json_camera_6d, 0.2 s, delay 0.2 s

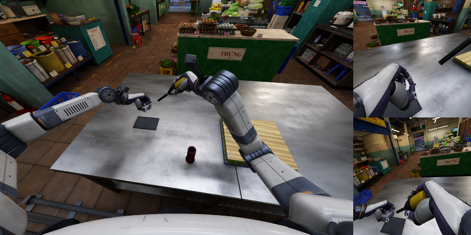R -9 -121 492, -71 25 66, 23 -80 55, 27, tips 15 24 124, 24 65 125, 5 67 125, -10 43 56, -22 42 51. L -147 -46 653, 57 67 48, -31 72 -63, 0, tips 18 -41 106, 19 -54 107, 7 -44 65, -10 -42 58, -21 -41 52. Base. Head 0 48. Camera 595, 0 -67 -74
{"right": {"position": [-0.009, -0.121, 0.492], "rotation": [-0.668, -0.542, -0.509, 0.234, -0.803, 0.548], "gripper": 0.027, "thumb": [0.015, 0.024, 0.124], "index": [0.024, 0.065, 0.125], "middle": [0.005, 0.067, 0.125], "ring": [-0.010, 0.043, 0.056], "little": [-0.022, 0.042, 0.051]}, "left": {"position": [-0.147, -0.046, 0.653], "rotation": [0.758, -0.210, -0.617, -0.311, 0.715, -0.626], "gripper": 0.000, "thumb": [0.018, -0.041, 0.106], "index": [0.019, -0.054, 0.107], "middle": [0.007, -0.044, 0.065], "ring": [-0.010, -0.042, 0.058], "little": [-0.021, -0.041, 0.052]}, "base": [0.000, 0.000, 0.000], "head": [0.001, 0.837]}

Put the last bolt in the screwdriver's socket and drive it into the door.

{"right": {"position": [-0.017, -0.118, 0.500], "rotation": [-0.669, -0.542, -0.509, 0.234, -0.803, 0.548], "gripper": 0.012, "thumb": [0.018, 0.054, 0.114], "index": [0.021, 0.053, 0.121], "middle": [0.006, 0.054, 0.120], "ring": [-0.010, 0.044, 0.056], "little": [-0.021, 0.041, 0.052]}, "left": {"position": [-0.124, -0.060, 0.621], "rotation": [0.581, -0.374, -0.723, -0.338, 0.697, -0.633], "gripper": 0.000, "thumb": [0.019, -0.043, 0.104], "index": [0.020, -0.051, 0.105], "middle": [0.007, -0.044, 0.065], "ring": [-0.010, -0.042, 0.058], "little": [-0.021, -0.041, 0.052]}, "base": [0.000, 0.000, 0.000], "head": [0.000, 0.837]}
